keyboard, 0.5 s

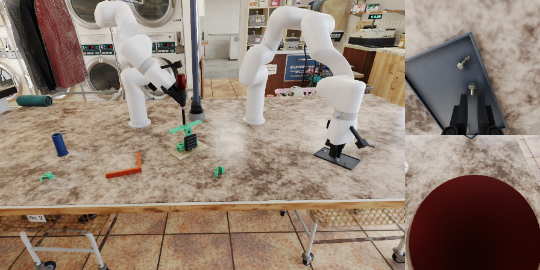R -105 269 899, 70 71 -11, -15 -1 -99, 29. L 521 485 789, 0 100 0, -95 0 -30, 12. Camera 525, -1 45 89, 100 3 0

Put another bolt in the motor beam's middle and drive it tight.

R> f6 x29
